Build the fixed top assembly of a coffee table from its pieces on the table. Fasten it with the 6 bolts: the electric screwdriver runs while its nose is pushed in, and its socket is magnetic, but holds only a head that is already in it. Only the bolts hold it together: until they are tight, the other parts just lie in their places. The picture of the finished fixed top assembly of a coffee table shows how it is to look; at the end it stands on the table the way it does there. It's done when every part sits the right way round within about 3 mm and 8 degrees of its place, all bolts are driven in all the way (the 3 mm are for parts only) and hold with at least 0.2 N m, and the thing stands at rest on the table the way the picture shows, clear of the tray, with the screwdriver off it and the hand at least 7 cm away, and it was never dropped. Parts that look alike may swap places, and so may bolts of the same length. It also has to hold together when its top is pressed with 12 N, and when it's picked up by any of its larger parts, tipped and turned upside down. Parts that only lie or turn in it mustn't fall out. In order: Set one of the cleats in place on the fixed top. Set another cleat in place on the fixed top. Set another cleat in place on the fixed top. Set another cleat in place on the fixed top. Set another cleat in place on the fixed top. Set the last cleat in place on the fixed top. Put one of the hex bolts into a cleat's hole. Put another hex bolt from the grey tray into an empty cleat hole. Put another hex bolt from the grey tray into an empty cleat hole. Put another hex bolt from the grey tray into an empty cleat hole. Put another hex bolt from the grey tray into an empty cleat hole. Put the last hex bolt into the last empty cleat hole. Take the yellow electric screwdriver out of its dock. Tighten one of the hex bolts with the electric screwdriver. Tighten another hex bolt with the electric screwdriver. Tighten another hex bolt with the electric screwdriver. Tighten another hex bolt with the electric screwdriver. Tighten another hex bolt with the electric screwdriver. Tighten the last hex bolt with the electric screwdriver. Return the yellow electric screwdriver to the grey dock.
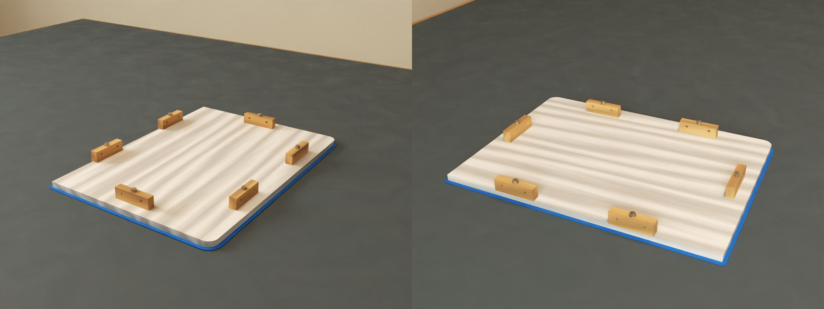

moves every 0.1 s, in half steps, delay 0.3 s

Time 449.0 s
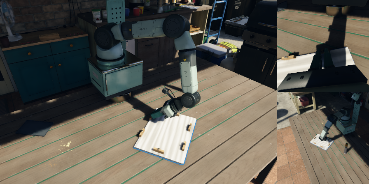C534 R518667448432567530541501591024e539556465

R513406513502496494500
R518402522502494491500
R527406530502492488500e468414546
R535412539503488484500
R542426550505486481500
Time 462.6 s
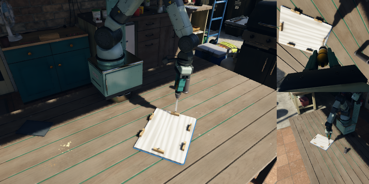C534 R548631454492600499488500599032e512508484

R500502500
R500504500
R500504500
R502504501
R499506502
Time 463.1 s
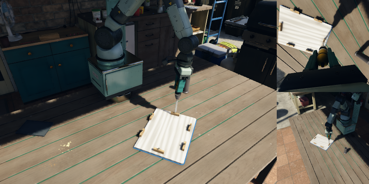C534 R548632454492600499488500599032e513508483

R499508502
R499508502
hold
hold
hold
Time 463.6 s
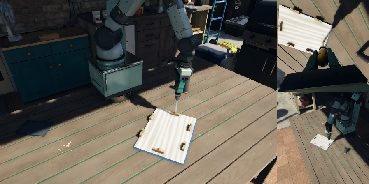C534 R548633454492600499488500599032e513508483

hold
hold
hold
hold
R500504500
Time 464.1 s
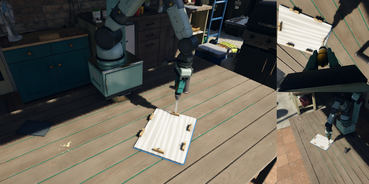C534 R548633454492600499488500599032e513509483

R500506500
hold
hold
hold
R499504502
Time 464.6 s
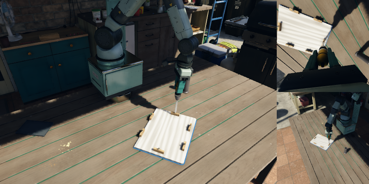C534 R548633454492600499488500599032e514509483

hold
hold
hold
hold
R498506499
